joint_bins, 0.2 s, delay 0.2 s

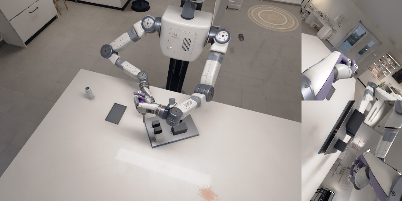R joints 38 51 -74 124 -32 -42 2, 543 -109 888, 97 -16 -19, 16 99 -1, 0, tips 18 41 106, 19 54 107, 7 44 67, -10 41 59, -21 41 54. L joints 55 0 -29 62 110 -69 16, 571 -131 1091, -69 -72 -2, -72 69 -11, 0, tips 36 -65 102, 20 -37 69, 5 -35 69, -9 -30 67, -21 -28 66. Torso joints 652. Base. Camera 1045 81 1784, -54 -16 -83, -30 95 2

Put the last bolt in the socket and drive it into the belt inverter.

139 131 125 117 136 161 126 0 128 128 128 128 128 128 128 128 128 128 128 128 128 128 128 128 128 128 128 128 128 128 0 129 128 128 128 128 128 128 128 128 128 128 128 128 128 128 128 128 128 128
